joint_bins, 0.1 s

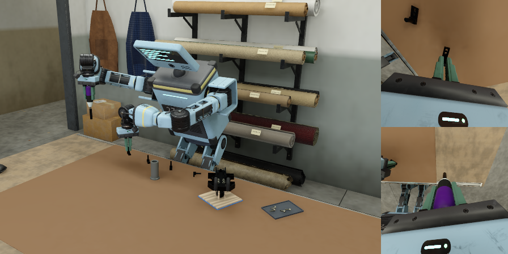R joints 138 70 -78 105 -76 114 -156, 441 -400 311, 2 1 -100, 26 -97 -1, 34. L joints 109 -6 -86 81 77 -93 -38, 449 -115 68, 1 0 -100, 83 -55 0, 7. Torso joints 362. Base. Camera 1860 1189 822, -80 -51 -31, -54 84 2

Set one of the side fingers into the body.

128 128 128 128 128 128 128 1 128 141 131 141 129 125 137 0 128 128 128 128
